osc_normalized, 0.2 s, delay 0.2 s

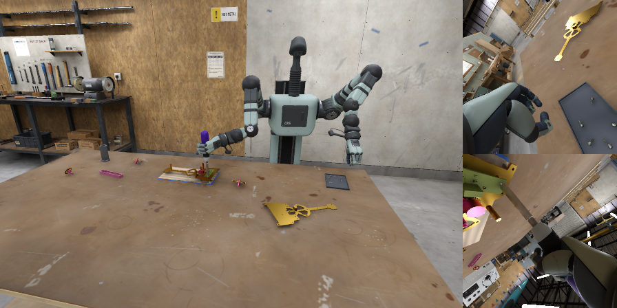R 501 -505 162, -18 -98 -11, 98 -17 -14, 0, tips 29 54 86, 17 31 57, 5 30 57, -8 27 53. L 509 188 97, 0 0 -100, -100 0 0, 5, tips 14 -26 90, 15 -52 91, 6 -36 62, -9 -34 55. Base. Camera 1568 -277 526, -94 -6 -34, -6 100 0

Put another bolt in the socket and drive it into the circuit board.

[0.002, -0.003, -0.007, 0.000, 0.000, 0.000, 1.00, 0.000, 0.000, 0.000, 0.000, 0.000, 0.000, 0.000, 0.000, 0.000, 0.000, 0.000, 0.000, 0.000, 0.000, 0.000, 0.000, 0.000, 0.000, 0.87, 0.000, 0.000, 0.000, 0.000, 0.000, 0.000, 0.000, 0.000, 0.000, 0.000, 0.000, 0.000, 0.000, 0.000, 0.000]
